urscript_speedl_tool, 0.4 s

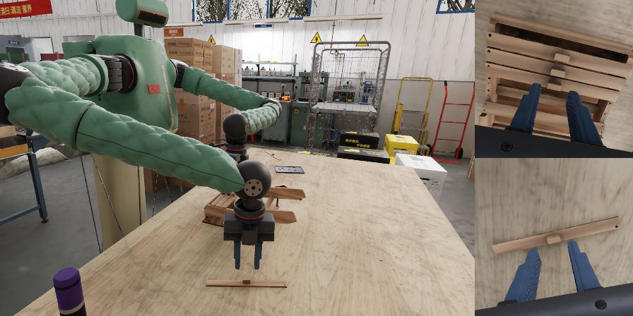R 34 425 549, 0 100 0, 100 0 1, 34. L -1 376 910, 0 100 0, 37 0 93, 32. Camera 1248, 1 29 96, 100 -3 0

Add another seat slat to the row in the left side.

speedl(in_tool([0.001, -0.001, 0.014, 0.00, 0.00, 0.00]), a=5) # right
rq_move(177) # right
speedl(in_tool([0.000, 0.000, 0.000, 0.00, 0.00, 0.00]), a=5) # left
rq_move(181) # left
